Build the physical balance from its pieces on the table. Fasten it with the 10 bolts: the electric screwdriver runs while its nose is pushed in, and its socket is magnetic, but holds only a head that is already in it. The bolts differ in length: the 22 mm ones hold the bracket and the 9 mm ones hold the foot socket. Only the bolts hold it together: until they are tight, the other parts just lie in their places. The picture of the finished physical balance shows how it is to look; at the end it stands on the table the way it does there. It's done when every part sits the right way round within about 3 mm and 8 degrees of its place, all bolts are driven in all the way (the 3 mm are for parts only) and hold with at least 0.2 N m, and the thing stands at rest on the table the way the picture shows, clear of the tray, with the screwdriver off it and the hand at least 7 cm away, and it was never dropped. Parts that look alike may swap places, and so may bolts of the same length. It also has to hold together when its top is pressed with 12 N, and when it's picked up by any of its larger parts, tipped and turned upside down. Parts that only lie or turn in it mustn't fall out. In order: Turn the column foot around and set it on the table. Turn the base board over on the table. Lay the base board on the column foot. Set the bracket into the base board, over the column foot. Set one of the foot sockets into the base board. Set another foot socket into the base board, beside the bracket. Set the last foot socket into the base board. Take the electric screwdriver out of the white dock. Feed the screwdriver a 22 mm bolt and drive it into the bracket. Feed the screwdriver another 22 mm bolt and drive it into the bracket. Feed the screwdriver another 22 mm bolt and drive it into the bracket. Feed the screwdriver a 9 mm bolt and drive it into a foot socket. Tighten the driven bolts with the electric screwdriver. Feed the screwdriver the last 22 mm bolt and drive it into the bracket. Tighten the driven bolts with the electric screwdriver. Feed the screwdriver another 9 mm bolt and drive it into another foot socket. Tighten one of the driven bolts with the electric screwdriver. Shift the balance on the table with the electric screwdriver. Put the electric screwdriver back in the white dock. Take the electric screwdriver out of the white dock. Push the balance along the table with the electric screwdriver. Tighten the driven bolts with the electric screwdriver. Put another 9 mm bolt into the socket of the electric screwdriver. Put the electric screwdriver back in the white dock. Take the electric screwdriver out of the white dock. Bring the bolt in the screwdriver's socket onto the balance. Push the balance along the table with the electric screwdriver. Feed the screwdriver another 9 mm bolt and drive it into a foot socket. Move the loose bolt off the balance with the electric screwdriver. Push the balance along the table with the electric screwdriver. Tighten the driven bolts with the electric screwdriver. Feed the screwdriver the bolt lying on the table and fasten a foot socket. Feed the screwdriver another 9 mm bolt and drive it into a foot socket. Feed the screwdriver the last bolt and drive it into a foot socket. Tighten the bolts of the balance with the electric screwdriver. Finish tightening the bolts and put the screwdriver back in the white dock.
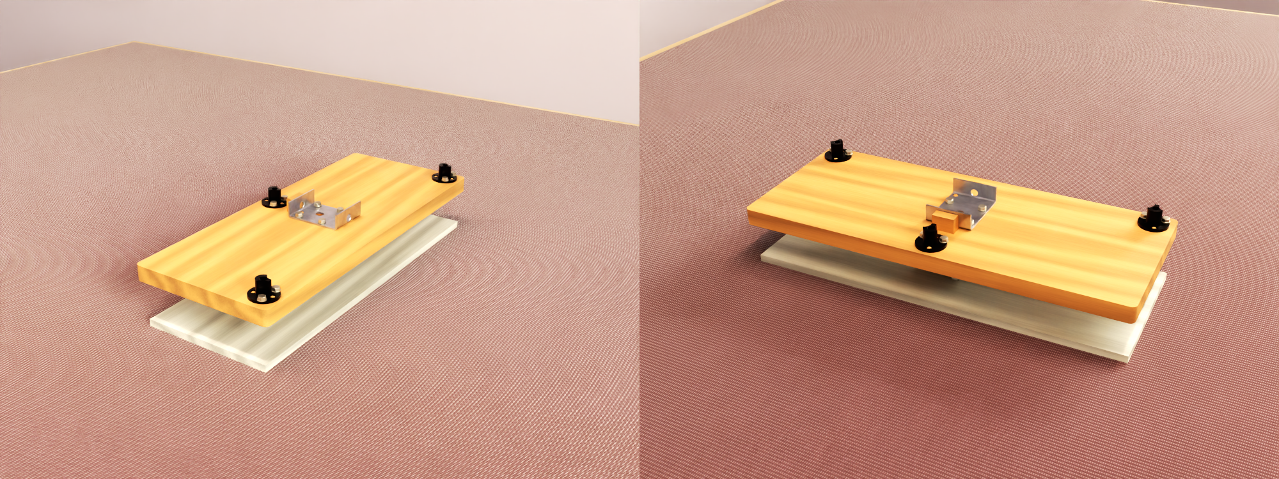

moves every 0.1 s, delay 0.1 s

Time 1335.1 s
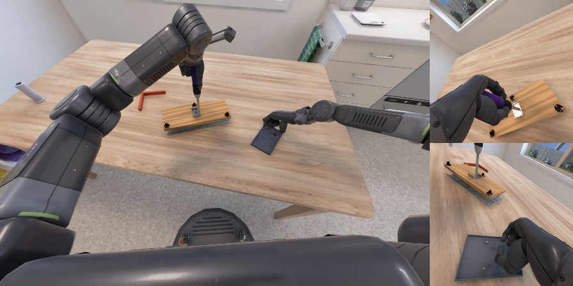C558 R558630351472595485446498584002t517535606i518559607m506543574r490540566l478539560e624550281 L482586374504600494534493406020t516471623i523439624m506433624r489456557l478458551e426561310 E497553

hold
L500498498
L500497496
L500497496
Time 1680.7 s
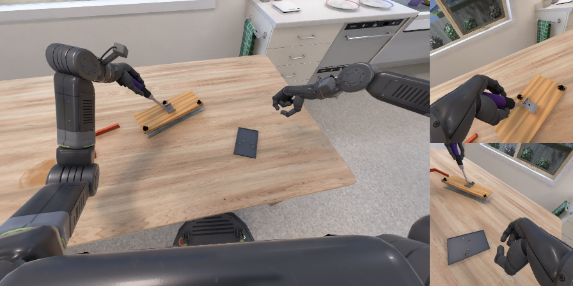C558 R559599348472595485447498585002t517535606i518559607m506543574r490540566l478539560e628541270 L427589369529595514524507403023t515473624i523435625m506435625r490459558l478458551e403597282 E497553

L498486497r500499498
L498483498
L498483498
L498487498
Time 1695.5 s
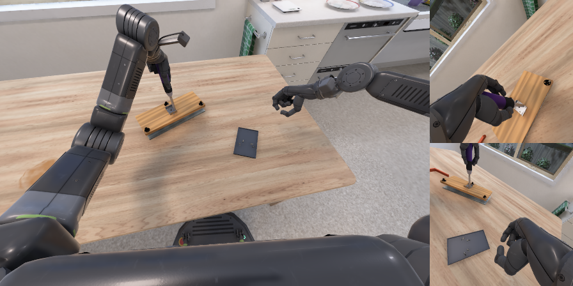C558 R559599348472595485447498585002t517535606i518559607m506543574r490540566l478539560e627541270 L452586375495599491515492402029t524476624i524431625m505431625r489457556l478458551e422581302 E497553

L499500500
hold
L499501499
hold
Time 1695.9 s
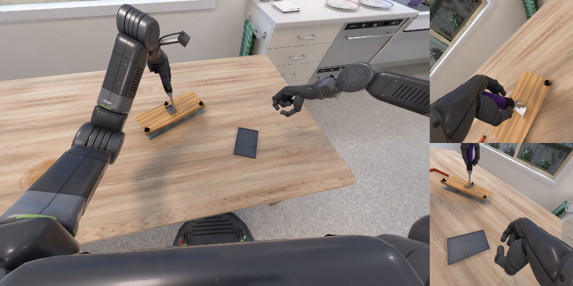C558 R559599348472595485447498585002t517535606i518559607m506543574r490540566l478539560e627541270 L452586376495600491515492401029t524475624i524431625m505431625r489457556l478458551e422581302 E497553

hold
hold
Lt500500499
hold
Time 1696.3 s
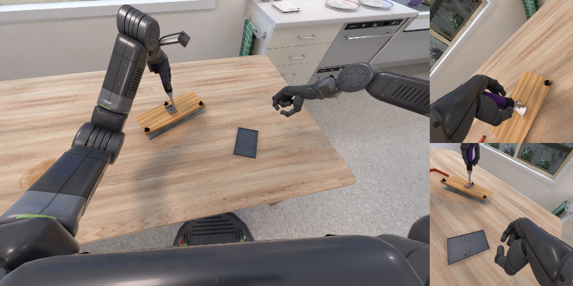C558 R560598346472595485447498585002t517535606i518559607m506543574r490540566l478539560e628540268 L452585374495600491515492401029t524475623i524431625m505431625r489457556l478458551e423580300 E497553

hold
hold
hold
hold
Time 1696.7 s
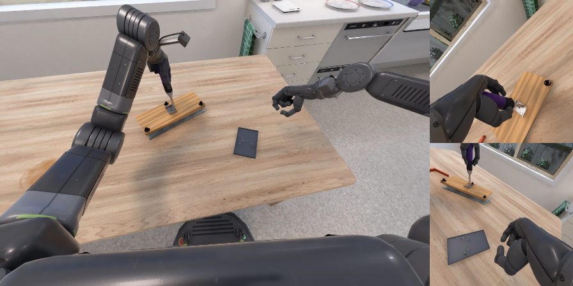C558 R560598346472595485447498585002t517535606i518559607m506543574r490540566l478539560e628540268 L452585374495600491515492401029t524475623i524431625m505431625r489457556l478458551e423580300 E497553

Lt491501501i500501500m501500500r501503510l501503508
L499501498t492497501i499503500m501502500r501502509l501502507
Lt494492499i499505499m501505499r500501504l501501503
Lt499484496i499508498m500508497r500499498l500499498
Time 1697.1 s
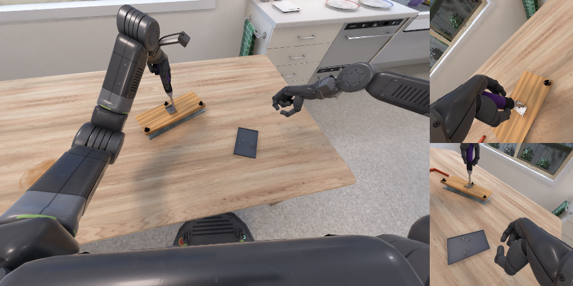C558 R560598346472595485447498585002t517535606i518559607m506543574r490540566l478539560e628540268 L452585374495600491515492401027t517475624i523432625m506432625r490460563l479461557e423580300 E497553

L500501498t501480494i499510497m500510496
Lr500500497l500499498
L499500498t501479494i499511497m500512496r500500497l501499498
Ll500499498
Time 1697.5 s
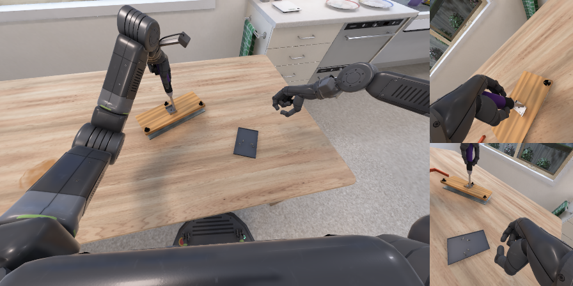C558 R560598346472595485447498585002t517535606i518559607m506543574r490540566l478539560e628540268 L453585373495600491515492401023t517472623i524434625m506433624r490459560l479459554e423580300 E497553

Lr500499497l500499498
Ll500500498
Lr500499497l500499498
Le508505500
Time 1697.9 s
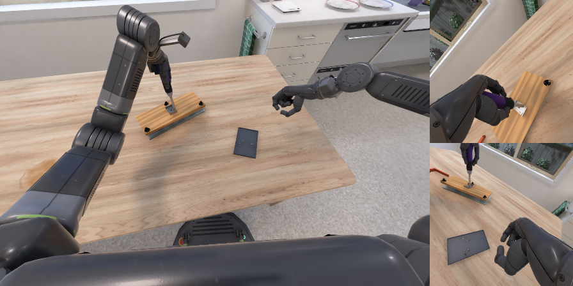C558 R559599348472595485447498585002t517535606i518559607m506543574r490540566l478539560e627541270 L452586376495600492515492401023t517472623i524435625m507434625r490458558l478459552e422581302 E497553

Lr500499498
L497501497501500498500
L493500495502500497500
L490500493504500494500
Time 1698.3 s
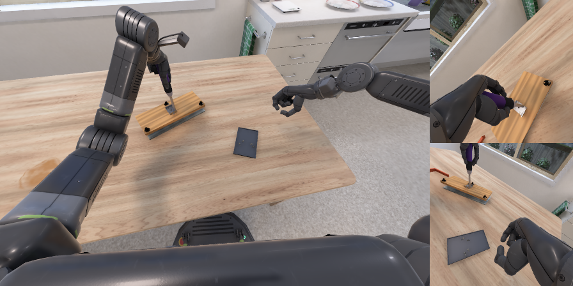C558 R559599348472595485447498585002t517535606i518559607m506543574r490540566l478539560e627541270 L452586375497600493515493401022t517472623i524435625m507434625r490457557l478458551e424583301 E497553

L488500491505500492500
L486501490505500491500
L485502490506500491500
L485502490506500491500
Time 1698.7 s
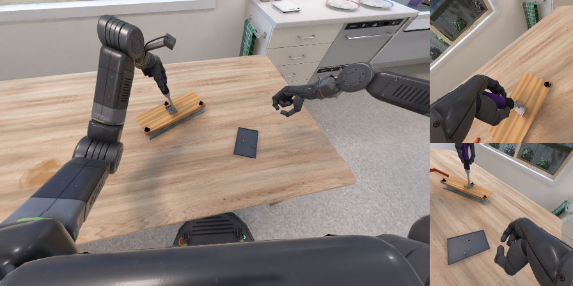C558 R559599348472595485447498585002t517535606i518559607m506543574r490540566l478539560e627541270 L447586372509600501514500401022t518472624i524435625m507434625r490457557l478458551e418590296 E497553

L485503490506500491500
L486503490505500491500t500479493
L486504490505500492500
L487504491505500492500
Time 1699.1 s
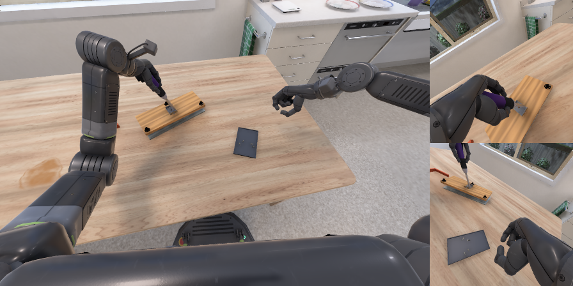C558 R560598346472595485447498585002t517535606i518559607m506543574r490540566l478539560e628540268 L443586367520598508515505401022t518472624i524435625m507434625r490457557l478458551e415595288 E497553

L488503491505500492500
L491500492504500495500
L494496494502500498500
L497489497
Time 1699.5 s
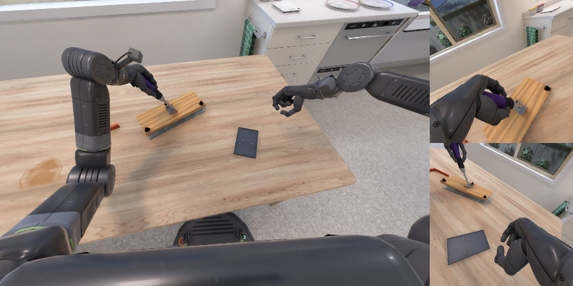C558 R562604349472595485446498584002t517535606i518559607m506543574r490540566l478539560e631545272 L442593366529595515516511402022t518472624i524435625m507434625r490457556l478458551e415607283 E497553

L498483498
L498482498
L498484498
L498488498
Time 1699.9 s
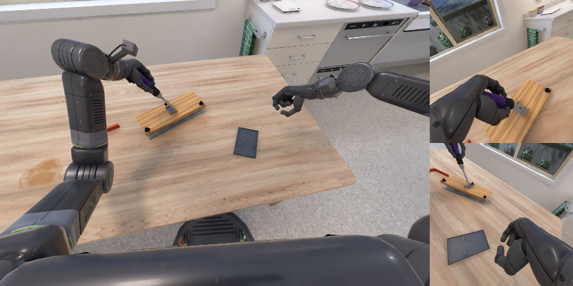C558 R559599348472595485447498585002t517535606i518559607m506543574r490540566l478539560e628541270 L439583366529595515516511402022t518472624i524436625m507434625r490457556l478458551e411599285 E497553

hold
hold
hold
hold
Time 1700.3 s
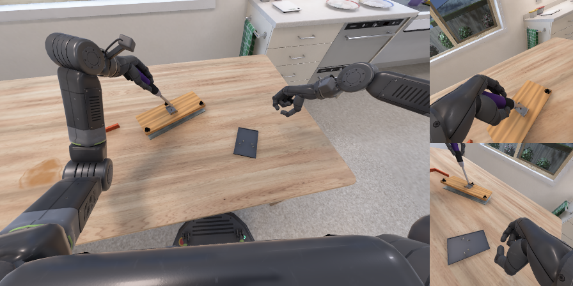C558 R559599348472595485447498585002t517535606i518559607m506543574r490540566l478539560e628541270 L439581366529595515516511402022t518472624i524436625m507434625r490457556l478458551e411598286 E497553

hold
Li498509498
hold
hold
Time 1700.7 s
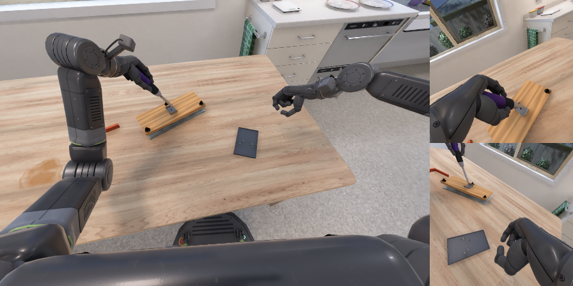C558 R559599348472595485447498585002t517535606i518559607m506543574r490540566l478539560e628541270 L439582366529595515516511402022t518472624i524436625m507434625r490457556l478458551e411598286 E497553

Lm499511496
hold
hold
hold
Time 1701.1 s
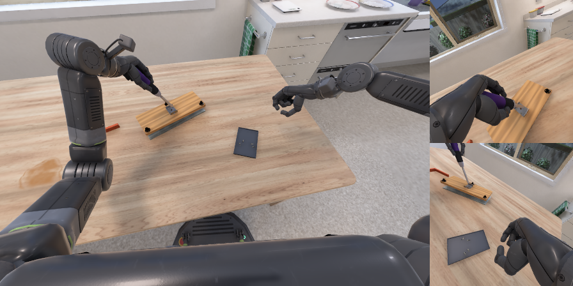C558 R559599348472595485447498585002t517535606i518559607m506543574r490540566l478539560e628541270 L439582366529595515516511402022t518472624i524436625m506434625r490457556l478458551e411598286 E497553

hold
hold
hold
hold
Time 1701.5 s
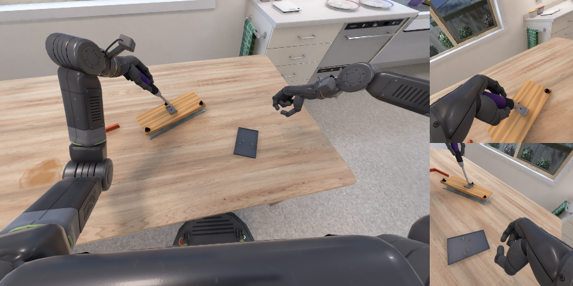C558 R559599348472595485447498585002t517535606i518559607m506543574r490540566l478539560e628541270 L439582366529595515516511402022t518472624i524436625m506434625r490457556l478458551e411598286 E497553

hold
Lt499479493
hold
hold
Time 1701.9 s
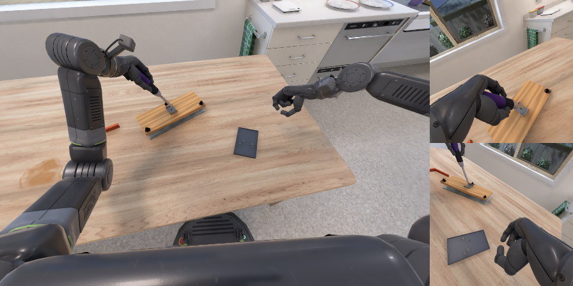C558 R559599348472595485447498585002t517535606i518559607m506543574r490540566l478539560e628541270 L439582366529595515516511402022t517472624i524436625m506434625r490457556l478458551e411598286 E497553

hold
hold
hold
hold
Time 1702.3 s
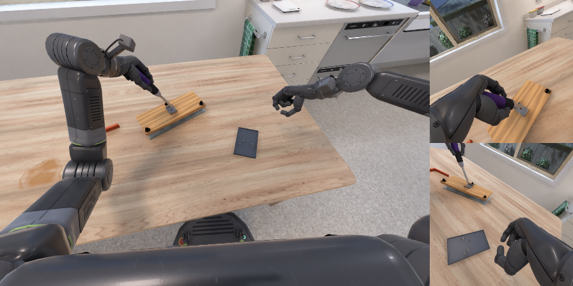C558 R559599348472595485447498585002t517535606i518559607m506543574r490540566l478539560e628541270 L439582366529595515516511402022t517472624i524436625m506434625r490457556l478458551e411598286 E497553

hold
hold
hold
hold
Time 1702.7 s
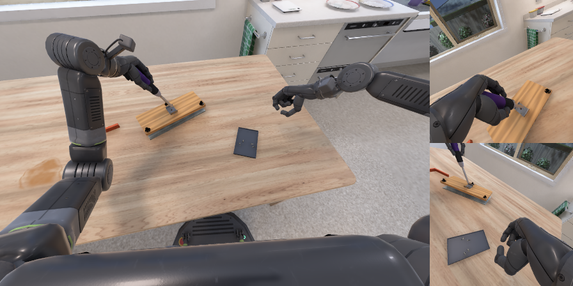C558 R559599348472595485447498585002t517535606i518559607m506543574r490540566l478539560e628541270 L439582366529595515516511402022t517472624i524436625m506434625r490457556l478458551e411598286 E497553

hold
hold
hold
hold
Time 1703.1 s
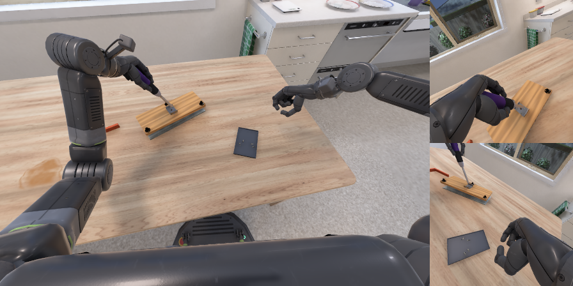C558 R559599348472595485447498585002t517535606i518559607m506543574r490540566l478539560e628541270 L439582366529595515516511402022t517472624i524436625m506434625r490457556l478458551e411598286 E497553

hold
hold
hold
hold
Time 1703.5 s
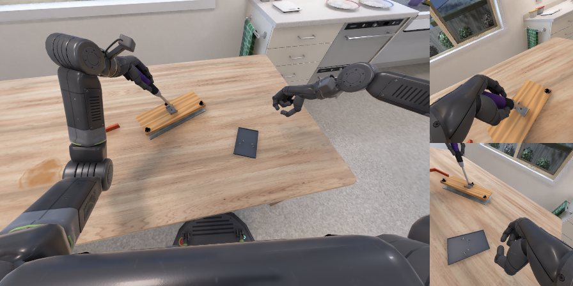C558 R559599348472595485447498585002t517535606i518559607m506543574r490540566l478539560e628541270 L439582366529595515516511402022t517472624i524436625m506434625r490457556l478458551e411598286 E497553

hold
hold
hold
hold
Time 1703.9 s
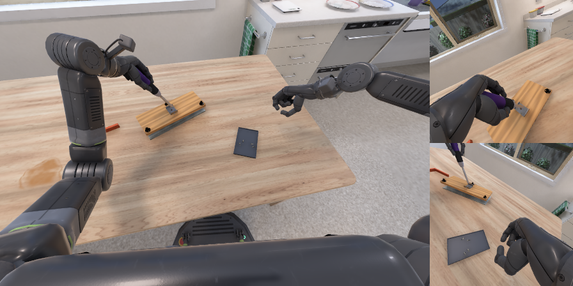C558 R559599348472595485447498585002t517535606i518559607m506543574r490540566l478539560e628541270 L439582366529595515516511402022t517472624i524436625m506434625r490457556l478458551e411598286 E497553

hold
hold
hold
hold
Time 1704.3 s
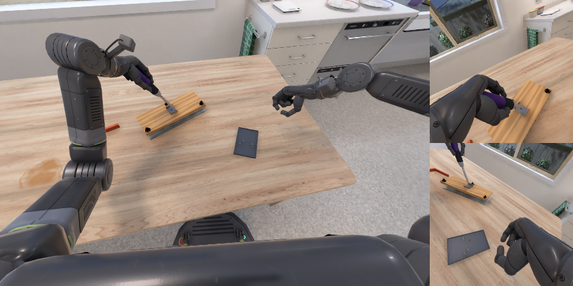C558 R559599348472595485447498585002t517535606i518559607m506543574r490540566l478539560e628541270 L439582366529595515516511402022t517472624i524436625m506434625r490457556l478458551e411598286 E497553

hold
hold
hold
Lt499478492
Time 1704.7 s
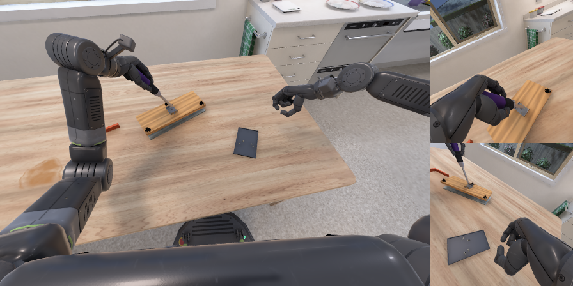C558 R559599348472595485447498585002t517535606i518559607m506543574r490540566l478539560e628541270 L439582366529595515516511402022t517472624i524436625m506434625r490457556l478458551e411598286 E497553

hold
hold
hold
hold
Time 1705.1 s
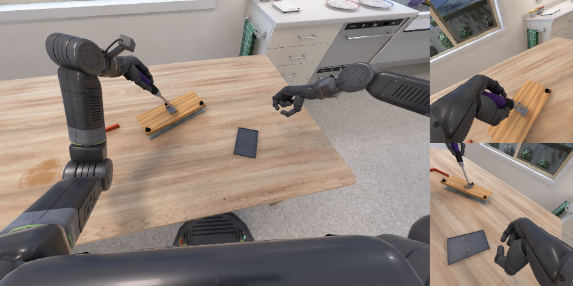C558 R559599348472595485447498585002t517535606i518559607m506543574r490540566l478539560e628541270 L439582366529595515516511402022t517472624i523436625m506434625r490457556l478458551e411598286 E497553

hold
hold
hold
hold
